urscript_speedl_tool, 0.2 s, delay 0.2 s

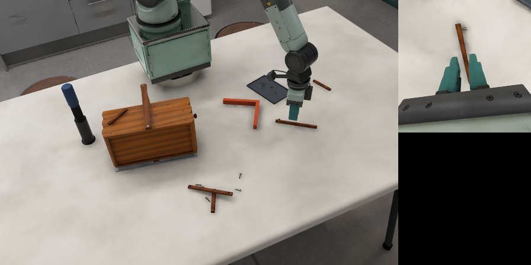R 249 870 938, 0 100 0, 31 -1 95, 19. Camera 920, -5 70 71, 100 8 0

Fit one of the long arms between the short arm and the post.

speedl(in_tool([-0.004, 0.002, 0.054, 0.00, 0.00, 0.00]), a=5)
rq_move(203)
